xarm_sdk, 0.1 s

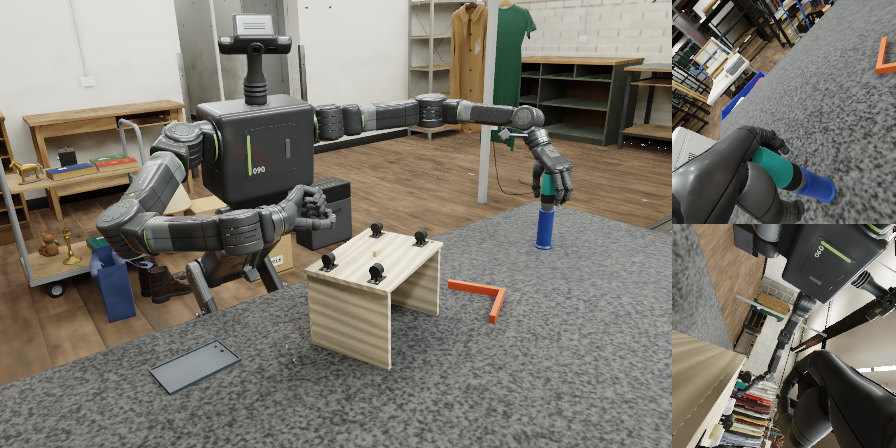R 523 -85 243, 38 91 -19, -89 41 19, 0, tips 18 39 107, 19 51 108, 6 45 63, -10 43 56, -22 42 51. L 556 586 147, 2 2 -100, -99 17 -1, 62, tips 15 -8 124, 24 -85 125, 6 -85 125, -10 -40 66, -21 -39 59. Base. Camera 1334 -636 600, -77 52 -35, 57 82 -4
right.set_servo_cartesian([522.8, -85.0, 243.0, 136.2, 74.5, -157.4])
right.set_gripper_position(0)
right.move_thumb(17.7, 39.2, 106.6)
right.move_index(19.5, 51.2, 108.3)
right.move_middle(6.3, 45.4, 62.5)
right.move_ring(-9.7, 42.8, 56.3)
right.move_little(-21.6, 41.8, 51.0)
left.set_servo_cartesian([556.1, 586.3, 146.6, -179.2, 1.4, -99.9])
left.set_gripper_position(547)
left.move_thumb(14.7, -8.2, 123.9)
left.move_index(24.2, -84.7, 125.3)
left.move_middle(6.4, -85.2, 125.3)
left.move_ring(-10.0, -40.0, 66.2)
left.move_little(-21.1, -38.9, 59.3)
base.move(0.0, 0.0, 0.0)

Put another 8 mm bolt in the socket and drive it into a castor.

right.set_servo_cartesian([522.9, -85.2, 243.0, 135.8, 74.5, -157.8])
right.move_thumb(19.8, 54.1, 97.0)
right.move_index(22.6, 37.2, 98.0)
right.move_middle(6.3, 44.9, 62.9)
right.move_ring(-9.8, 43.0, 56.1)
right.move_little(-21.2, 41.7, 51.4)
left.set_servo_cartesian([556.3, 586.7, 142.8, -179.2, 1.4, -100.0])
left.set_gripper_position(549)
left.move_thumb(14.8, -8.3, 124.0)
left.move_index(24.2, -84.9, 125.3)
left.move_middle(6.3, -84.9, 125.2)
left.move_ring(-10.1, -40.0, 66.6)
left.move_little(-21.2, -39.3, 58.8)
